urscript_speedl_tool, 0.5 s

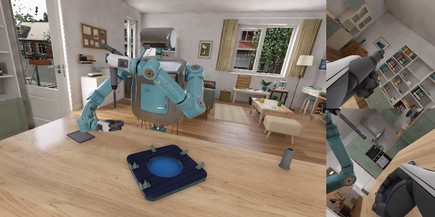R -186 349 791, 91 -6 41, 41 -1 -91, 0, tips 18 39 107, 20 52 108, 7 44 67. L -249 13 754, -66 -10 74, 74 3 67, 0, tips 65 -96 80, 22 -33 63, 5 -30 62. Base. Camera 497, 2 30 95, 100 -7 0

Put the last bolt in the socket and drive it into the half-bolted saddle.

speedl(in_tool([0.022, 0.111, -0.070, -0.59, 0.29, -0.07]), a=5) # right
rq_move(255) # right
set_thumb([0.000, 0.000, 0.000]) # right
set_index([0.000, 0.000, 0.000]) # right
set_middle([0.000, 0.000, 0.000]) # right
speedl(in_tool([0.000, 0.000, 0.000, 0.00, 0.00, 0.00]), a=5) # left
rq_move(255) # left
set_thumb([0.000, 0.000, 0.000]) # left
set_index([0.000, 0.000, 0.000]) # left
set_middle([0.000, 0.000, 0.000]) # left
set_base([0.000, 0.000, 0.000])
